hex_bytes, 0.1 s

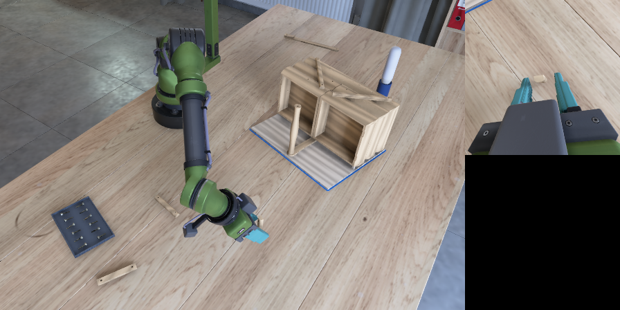R 55 720 518, 52 82 25, 43 0 -90, 41. Camera 1533, 0 69 72, 100 -1 0

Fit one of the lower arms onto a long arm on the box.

7EF7F47F97FF8D581EAA4
